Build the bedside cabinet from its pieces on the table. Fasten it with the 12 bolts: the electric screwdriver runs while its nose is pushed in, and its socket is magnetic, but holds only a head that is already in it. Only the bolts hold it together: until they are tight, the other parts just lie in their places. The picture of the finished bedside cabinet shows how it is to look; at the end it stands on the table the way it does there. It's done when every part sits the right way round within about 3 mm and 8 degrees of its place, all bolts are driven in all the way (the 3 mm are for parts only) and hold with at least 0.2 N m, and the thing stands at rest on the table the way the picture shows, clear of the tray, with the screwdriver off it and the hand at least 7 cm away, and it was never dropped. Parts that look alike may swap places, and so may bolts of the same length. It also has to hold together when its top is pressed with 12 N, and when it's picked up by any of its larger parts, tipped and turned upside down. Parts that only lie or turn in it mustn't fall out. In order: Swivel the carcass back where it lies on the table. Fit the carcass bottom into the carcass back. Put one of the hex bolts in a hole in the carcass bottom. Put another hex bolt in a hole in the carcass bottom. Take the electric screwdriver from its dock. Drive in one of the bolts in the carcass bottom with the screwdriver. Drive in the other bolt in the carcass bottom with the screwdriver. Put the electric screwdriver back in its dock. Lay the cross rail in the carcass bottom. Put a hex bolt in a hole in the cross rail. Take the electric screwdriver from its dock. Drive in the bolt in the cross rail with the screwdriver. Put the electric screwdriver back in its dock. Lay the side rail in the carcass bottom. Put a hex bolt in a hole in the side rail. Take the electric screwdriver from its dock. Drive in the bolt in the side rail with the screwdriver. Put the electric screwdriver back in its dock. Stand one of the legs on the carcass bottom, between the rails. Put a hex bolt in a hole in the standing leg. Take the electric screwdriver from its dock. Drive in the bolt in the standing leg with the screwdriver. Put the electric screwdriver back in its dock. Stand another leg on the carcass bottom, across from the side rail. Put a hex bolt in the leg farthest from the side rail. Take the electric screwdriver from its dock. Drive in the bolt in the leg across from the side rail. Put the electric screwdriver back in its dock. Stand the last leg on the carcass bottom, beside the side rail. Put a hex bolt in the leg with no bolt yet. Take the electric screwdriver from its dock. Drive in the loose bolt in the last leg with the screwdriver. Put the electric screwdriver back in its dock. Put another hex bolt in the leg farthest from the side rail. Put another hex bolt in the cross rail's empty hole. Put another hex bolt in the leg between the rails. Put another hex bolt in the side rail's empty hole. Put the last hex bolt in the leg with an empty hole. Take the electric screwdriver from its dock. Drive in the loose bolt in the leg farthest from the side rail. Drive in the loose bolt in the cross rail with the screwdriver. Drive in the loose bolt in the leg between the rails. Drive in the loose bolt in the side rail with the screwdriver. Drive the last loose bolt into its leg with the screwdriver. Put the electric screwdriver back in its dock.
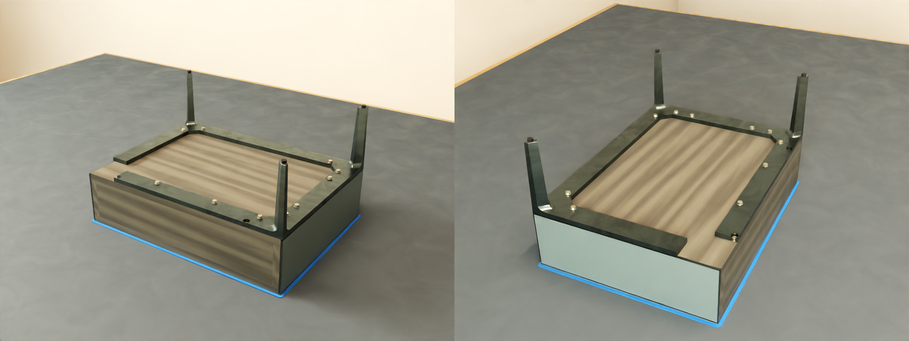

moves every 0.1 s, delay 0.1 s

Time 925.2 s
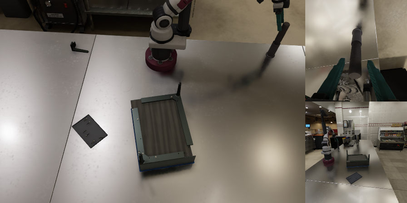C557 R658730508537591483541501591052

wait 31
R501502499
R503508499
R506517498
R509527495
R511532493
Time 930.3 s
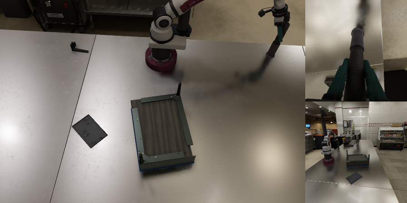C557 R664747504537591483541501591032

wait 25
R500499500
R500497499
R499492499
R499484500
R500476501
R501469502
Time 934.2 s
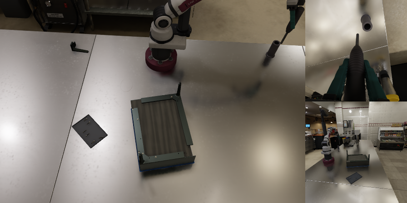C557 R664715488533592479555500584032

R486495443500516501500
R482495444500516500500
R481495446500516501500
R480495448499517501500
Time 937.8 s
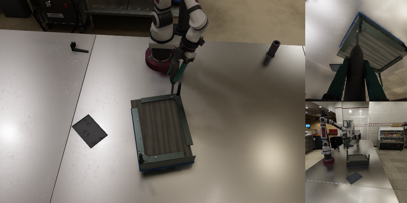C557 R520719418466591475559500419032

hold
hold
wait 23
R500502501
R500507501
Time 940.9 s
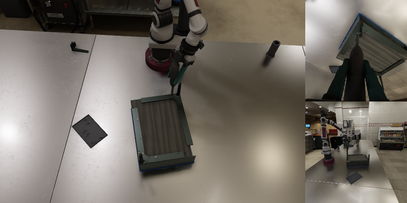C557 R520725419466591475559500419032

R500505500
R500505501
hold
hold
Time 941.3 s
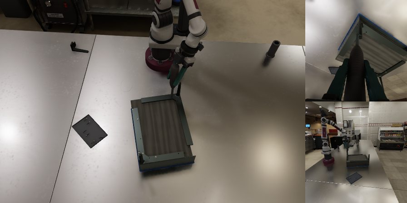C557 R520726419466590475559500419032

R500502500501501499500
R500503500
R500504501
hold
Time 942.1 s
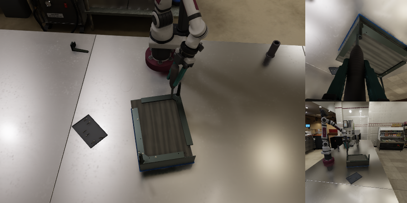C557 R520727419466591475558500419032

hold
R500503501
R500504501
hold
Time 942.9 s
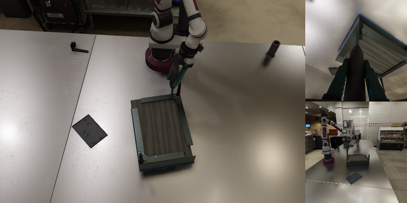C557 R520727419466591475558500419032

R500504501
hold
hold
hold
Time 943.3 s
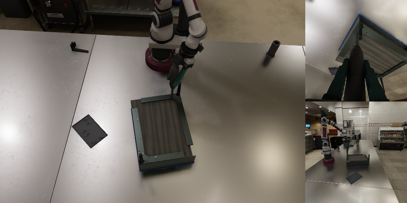C557 R520728419466591475558500419032

R500504500
hold
R500504501
R500504501
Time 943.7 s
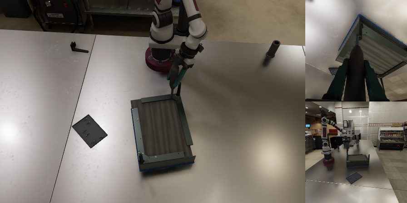C557 R520728419466591475558500419032

hold
hold
hold
R500504501
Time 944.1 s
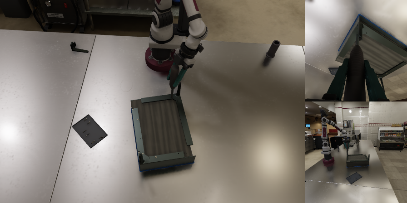C557 R520728419466591475559500419032

hold
R500504501
hold
R500504500
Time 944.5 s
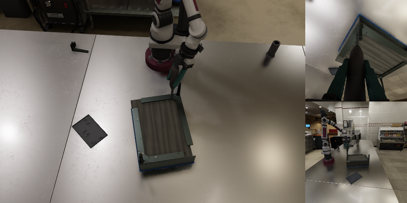C557 R520728419466591475559500419032

hold
R500504501
R500504501
hold
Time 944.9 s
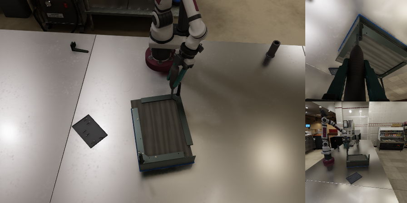C557 R520728419465591475559500419032

hold
R500504501
hold
hold
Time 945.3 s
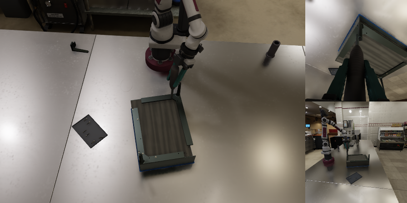C557 R520728419465591475559500419032

R500504501
hold
R500504501
hold
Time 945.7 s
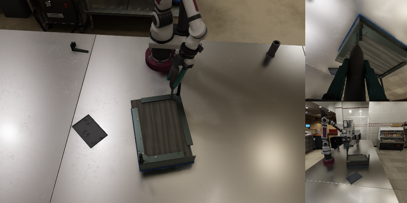C557 R520728419465590475559500419032

hold
hold
R500505501
hold
R500504501
hold
hold
hold
hold
hold
R500505501
hold
R500504501
hold
hold
hold
hold
R500505501
hold
R500504501
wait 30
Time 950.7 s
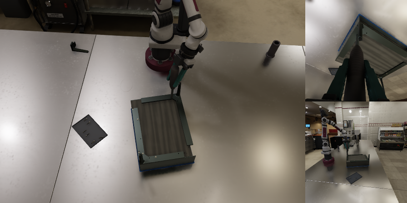C557 R520728419465590475559500419032

hold
R500501501
R500497501
R501491500
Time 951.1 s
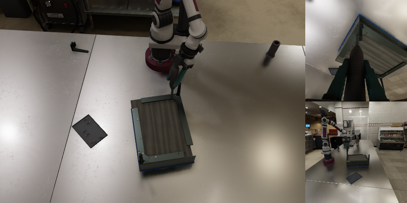C557 R520728419465590475559500419032

R502484499500499500500
R509479495500497500500
R516479491500495500500
R526483485501491500500
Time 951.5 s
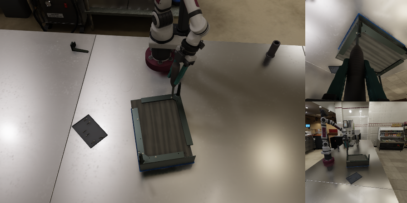C557 R523721417466591474561500420032

R535488481501488500500
R543492479500485500500
R548494479500484499500
R551495483500483499500
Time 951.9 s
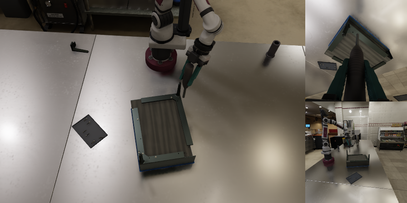C557 R535717411470591471572502430032

R554496486501483499500
R557494491501483498500
R558493494500483498500
R558493499500482499500
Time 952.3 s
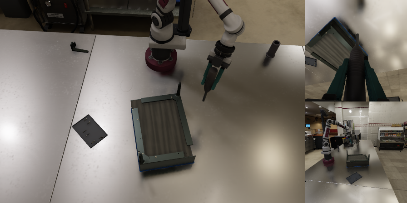C557 R561715405479592466588502452032

R557495503500482499500
R557496506500483499500
R557497509501483499500
R555497513501482499500
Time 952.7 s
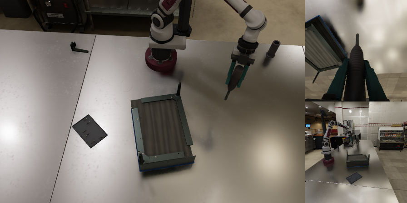C557 R584713406488592462597503474032

R553498517500482498500
R552499521500483498500
R552500524500483499500
R550500526500483499500
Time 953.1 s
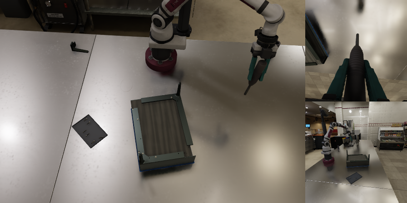C557 R604712412497592461600502496032

R549499528500483499500
R546498531501483499500
R544499534501483499500
R543500537500483499500
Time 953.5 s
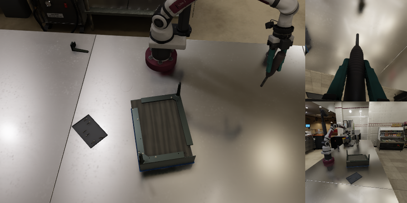C557 R624712424506592462598502519032

R542501540500483499500
R540501543500483499500
R537501545500483499500
R533500546500483498500
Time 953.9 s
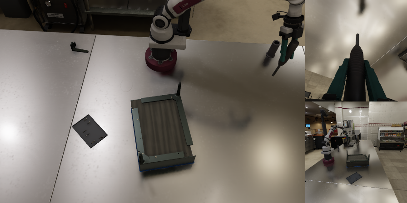C557 R641712440515592464591502542032

R530499547500483498500
R527500549500484499500
R525502551501484499500
R522502553501483499500
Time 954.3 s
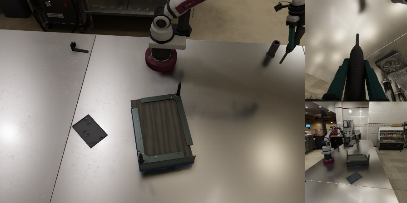C557 R655713462524592469577501564032

R519501554500483499500
R515500555500483499500
R513501555500483499500
R508503553500484499500
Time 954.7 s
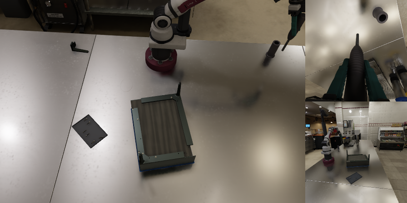C557 R662714484532592476559501581032

R503505549500486499500
R500510539500489499500
R500516528500492499500
R500523514501495500500
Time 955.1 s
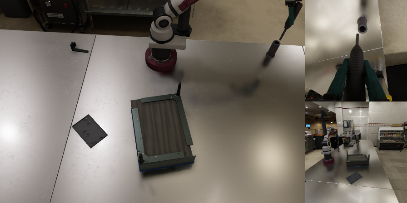C557 R664716501537591481545501589032

R500529504
R500534499
R499536499
R499534499
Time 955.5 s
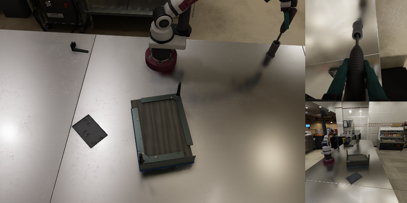C557 R664730505537591483541500591032

R499529499
R499521500
R499513501
R500506501
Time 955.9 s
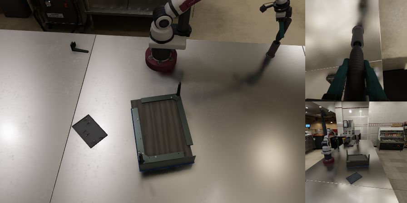C557 R664742505537591483541500591032

hold
hold
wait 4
R500500500
R500502499
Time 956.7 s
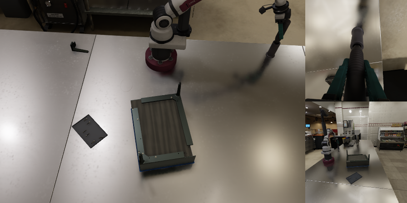C557 R664743505537591483541500591032

R500505499
R500508500
R500508500
R500505500
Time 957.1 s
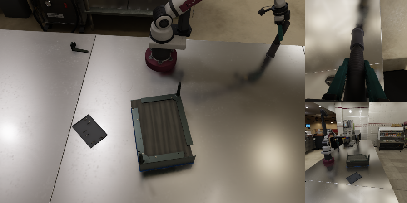C557 R664746504537591483541500591032

R499503500500500500500
hold
hold
hold
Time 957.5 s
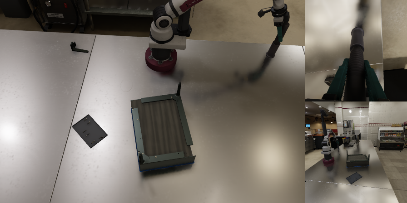C557 R664747504539591483541500591032

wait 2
R499500500500500501520
hold
R500499500500500500500
hold
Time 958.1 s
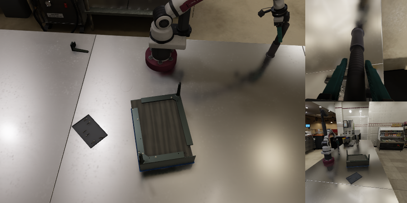C557 R664747504538591483541500591048

hold
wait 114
R499498501
R498494502
R495490503
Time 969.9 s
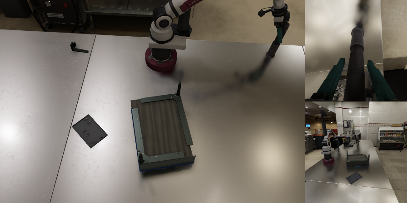C557 R664746505539591483541500591052

R493486503
R491480503
R490475503
R490472504
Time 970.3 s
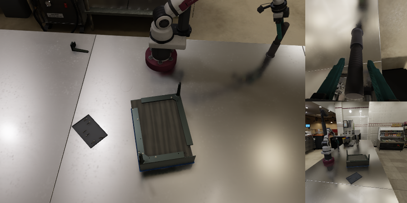C557 R661739506539591483541500591052

R490472504
R491471502
R493469499501501501500
R493473492502503503500
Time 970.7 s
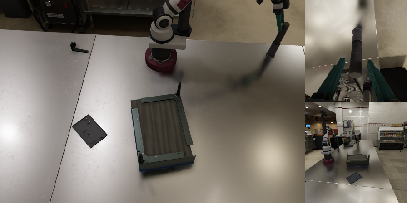C557 R657728507539591483541500591052

R492479484503505505500
R489491476506508507500
R485502470508511508500
R481511465509512509500
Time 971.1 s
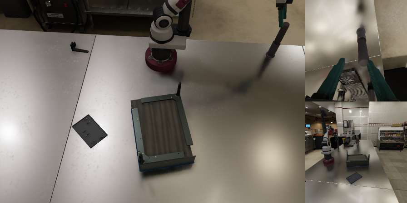C557 R653720499530594486549497587052

R479514462510513510500
R478514464511513510500
R477513466511514509500
R477510469511514508500
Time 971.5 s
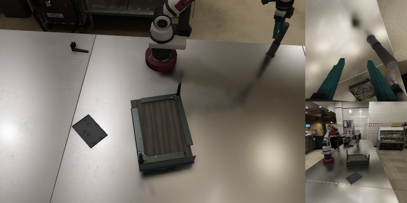C557 R644725485516599497565492576052

R477508471511514508500
R476506473511513507500
R475505475512514507500
R477504477512514506500
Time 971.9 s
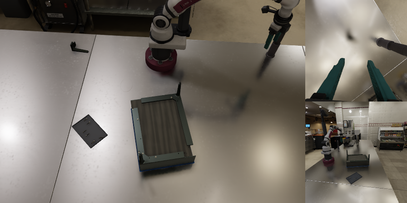C557 R634728473507599512579487560052

R479504478512514505500
R479504479513514504500
R479503482513514504500
R481502483513514503500
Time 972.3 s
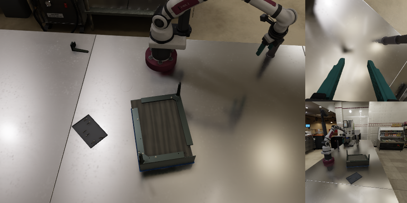C557 R626730465505596527589484542052

R482501483512514502500
R482500483512515501500
R482500483512515501500
R483499483512515500500
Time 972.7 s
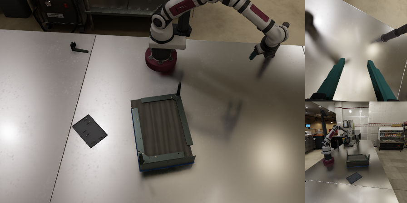C557 R617730457512589544597480515052

R484498484512515500500
R485498483512515499500
R487498482512515498500
R488497481511515498500
